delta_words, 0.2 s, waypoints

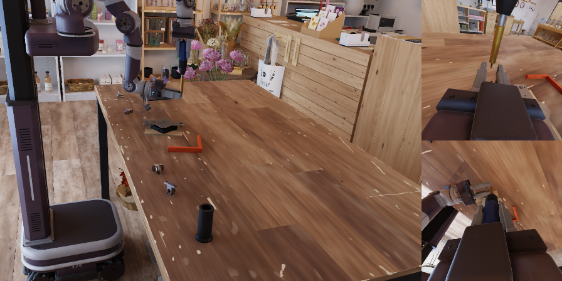R -93 361 1719, 0 100 0, 99 0 -15, 33. L -104 544 1719, 98 10 -14, -14 0 -99, 24. Base. Camera 1426, 3 40 91, 100 -7 0

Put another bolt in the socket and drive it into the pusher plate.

R left 1 up 6 near 1 close 10 L left 15 down 5 near 8 tipaway 1 cw 2 tipleft 3 close 11 B500500500
